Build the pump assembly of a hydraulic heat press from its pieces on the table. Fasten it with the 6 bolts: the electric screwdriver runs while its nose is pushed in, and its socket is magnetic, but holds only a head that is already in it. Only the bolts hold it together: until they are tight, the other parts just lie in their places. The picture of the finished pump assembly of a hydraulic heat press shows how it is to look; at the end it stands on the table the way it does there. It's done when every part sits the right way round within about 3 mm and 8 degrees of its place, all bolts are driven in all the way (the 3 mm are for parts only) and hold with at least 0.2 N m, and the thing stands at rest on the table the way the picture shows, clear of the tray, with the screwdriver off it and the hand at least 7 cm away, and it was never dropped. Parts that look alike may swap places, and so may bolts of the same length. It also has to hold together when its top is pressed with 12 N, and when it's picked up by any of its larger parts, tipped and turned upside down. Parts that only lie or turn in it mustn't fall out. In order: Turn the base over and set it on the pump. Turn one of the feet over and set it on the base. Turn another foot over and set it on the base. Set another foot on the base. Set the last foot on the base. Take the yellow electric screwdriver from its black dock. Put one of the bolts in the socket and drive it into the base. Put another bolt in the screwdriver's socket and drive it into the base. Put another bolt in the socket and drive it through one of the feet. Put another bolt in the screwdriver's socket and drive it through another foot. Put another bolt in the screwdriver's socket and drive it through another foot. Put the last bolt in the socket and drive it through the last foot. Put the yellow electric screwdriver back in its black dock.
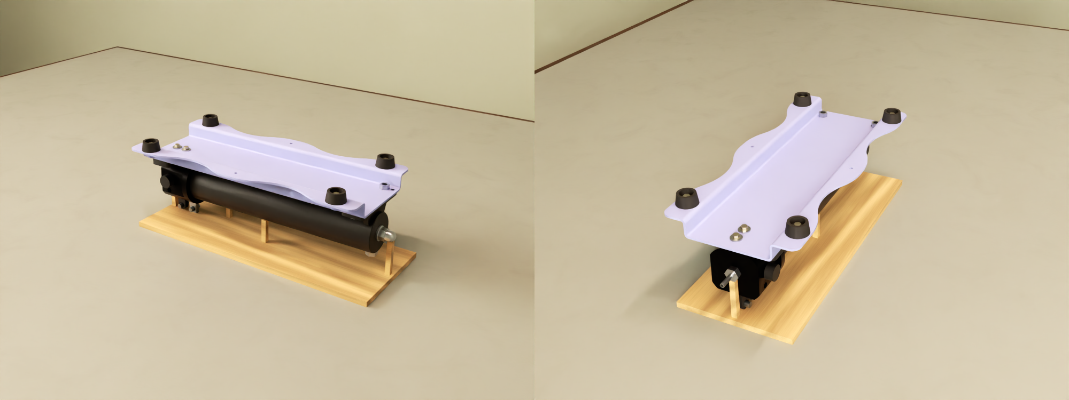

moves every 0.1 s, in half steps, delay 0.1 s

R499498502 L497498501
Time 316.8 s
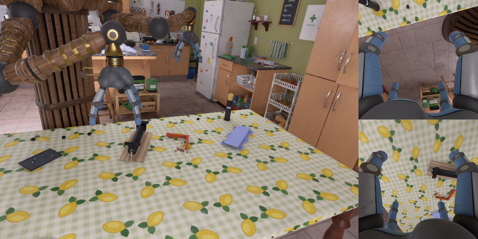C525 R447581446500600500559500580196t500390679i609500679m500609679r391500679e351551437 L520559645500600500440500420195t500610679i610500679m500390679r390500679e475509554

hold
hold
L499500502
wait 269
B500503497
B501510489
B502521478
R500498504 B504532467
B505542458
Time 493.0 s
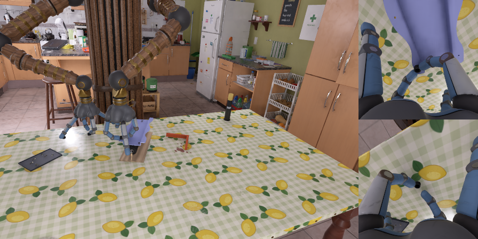C525 R384649526500600500567500426028t500476663i646500657m500524663r354500658e290535526 L442629477500600500592500539013t500516662i632500669m500483662r362500664e502497535

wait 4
L501502503
L500500504
L500502504
L500504504
hold
hold
Lm501503500
hold
hold
hold
L502506505
hold
hold
L502504505
L502502505
hold
L502504505
L500506504
hold
hold
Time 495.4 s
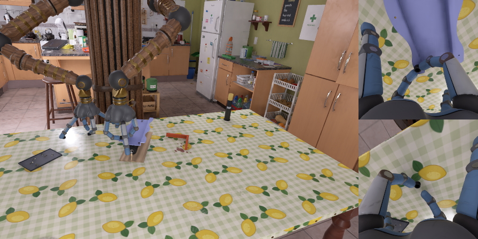C525 R384649526500600500567500426028t500476663i646500657m500524663r354500658e290535526 L442629477500600500592500539013t500516662i632500669m500483662r362500664e502497536

L502506505
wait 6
L502504505
L503500504
L503502504
L503504504
hold
hold
hold
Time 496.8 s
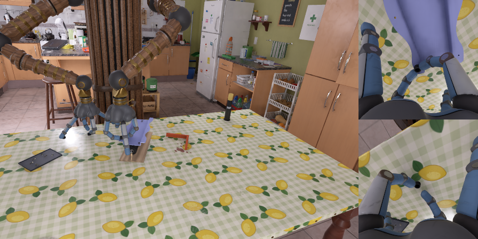C525 R384649526500600500567500426028t500476663i646500657m500524663r354500658e290535526 L442629477500600500592500539014t500516662i632500669m500483662r362500664e502497536

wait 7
L503500504
hold
L501504503m501503499
hold
hold
hold
hold
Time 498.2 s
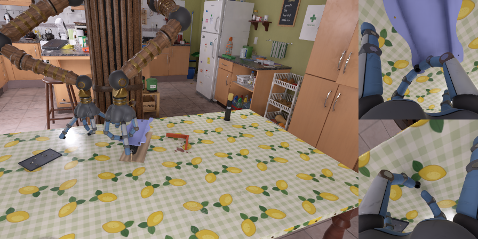C525 R384649526500600500567500426028t500476663i646500657m500524663r354500658e290535526 L442629477500600500592500539013t500516662i632500669m500483662r362500664e502497536

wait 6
L501502503
L501500503
L503502504
L502504505m500502499
hold
hold
Lt500499500
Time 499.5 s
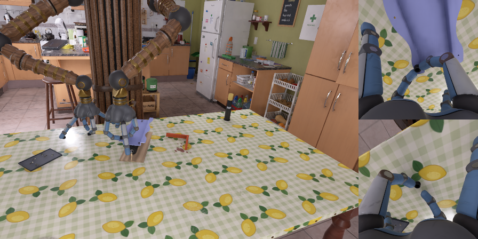C525 R384649526500600500567500426028t500476663i646500657m500524663r354500658e290535526 L442629477500600500592500539014t500516662i632500669m500483662r362500664e503497536

hold
hold
hold
hold
hold
hold
hold
L500502504
hold
hold
L501504503m500503499
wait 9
L500502504
L501500503
L501502503
L501504503e490504497
hold
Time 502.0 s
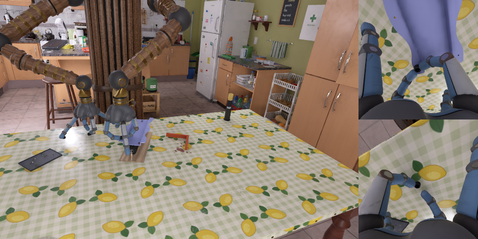C525 R384649526500600500567500426028t500476663i646500657m500524663r354500658e290535526 L442629477500600500592500539014t500516662i632500669m500483662r362500664e502497536

hold
Lm499502499
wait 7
L501502503
L500500504
hold
L499502502
